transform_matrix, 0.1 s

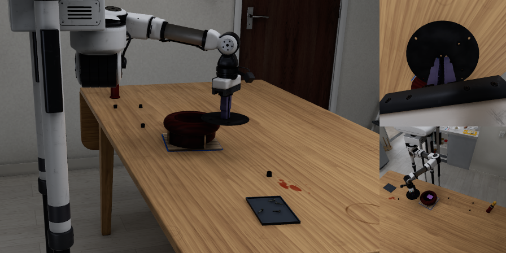R 669 195 900, 0 0 -100, -75 -66 0, 7. Base. Camera 22 -1281 1347, 32 90 -29, 94 -33 3
matrix: 0.664 -0.748 0.004 0.669 -0.748 -0.664 0.002 0.195 0.002 -0.004 -1.000 0.900; gripper: 0.007
base: 0.000 0.000 0.000

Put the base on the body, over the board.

matrix: 0.538 -0.843 0.004 0.659 -0.843 -0.538 0.001 0.225 0.002 -0.004 -1.000 0.899; gripper: 0.000
